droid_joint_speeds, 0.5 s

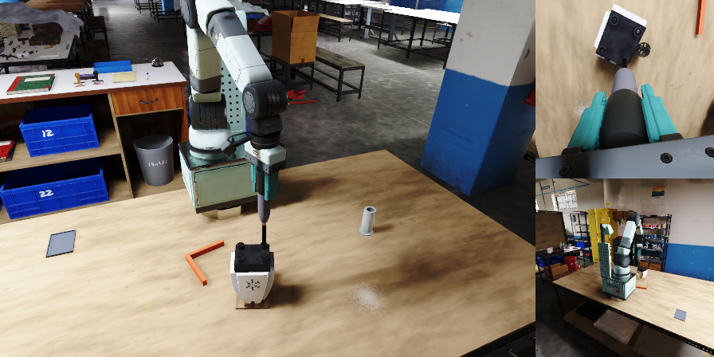R joints 15 20 22 106 -9 55 -94, 439 -8 334, 0 0 -100, -97 -26 0, 37. Camera 1102 -277 797, -79 33 -52, 38 93 1

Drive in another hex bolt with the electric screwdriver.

[-0.01, 0.13, -0.02, -0.30, -0.03, 0.18, -0.03, 1.00]
